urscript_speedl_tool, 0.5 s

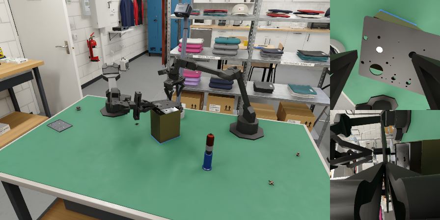R -60 509 1052, 92 15 36, -13 99 -8, 2. L 50 483 1119, -7 100 7, -64 1 -77, 66. Camera 1507, 0 45 89, 100 0 0

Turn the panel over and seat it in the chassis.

speedl(in_tool([-0.013, 0.010, 0.003, 0.02, 0.08, 0.00]), a=5) # right
rq_move(255) # right
speedl(in_tool([0.000, 0.000, 0.000, 0.00, 0.00, 0.00]), a=5) # left
rq_move(2) # left
